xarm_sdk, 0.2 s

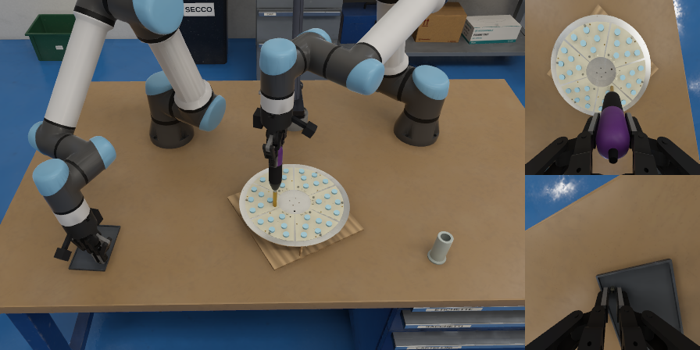R 579 -545 30, 7 16 -99, -36 -92 -17, 10. L 438 -85 249, 1 1 -100, 94 -35 1, 35. Camera 1305 -138 1034, -71 2 -70, 2 100 0
right.set_servo_cartesian([579.3, -545.2, 29.9, -170.2, -0.2, -21.3])
right.set_gripper_position(99)
left.set_servo_cartesian([437.9, -85.0, 248.6, 179.6, -0.6, 69.6])
left.set_gripper_position(347)

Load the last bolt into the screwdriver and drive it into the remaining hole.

right.set_servo_cartesian([579.3, -545.1, 29.4, -170.1, -0.2, -21.4])
left.set_servo_cartesian([438.0, -85.1, 252.6, 179.6, -0.7, 69.6])
left.set_gripper_position(250)
